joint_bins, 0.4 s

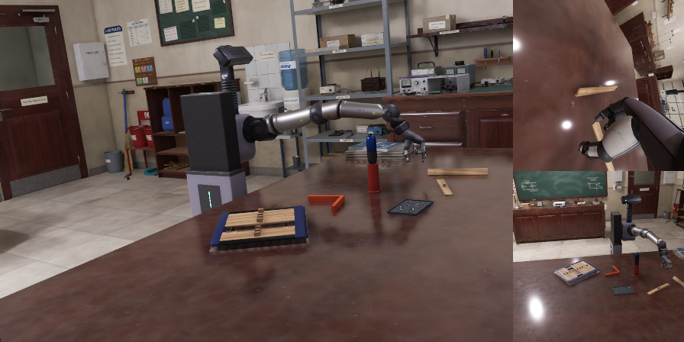R joints -9 108 114 27 -14 -48 -33, 141 -812 77, -32 -9 -94, 58 -80 -13, 25, tips 12 13 105, 13 66 105, 5 37 62, -8 34 55. Torso joints 601. Base. Camera -1837 -1605 526, 77 61 -20, 60 -79 -11

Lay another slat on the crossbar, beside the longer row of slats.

188 133 101 151 135 159 52 81 128 128 128 128 128 128 128 128 128 128 128 128 128 128 128 128
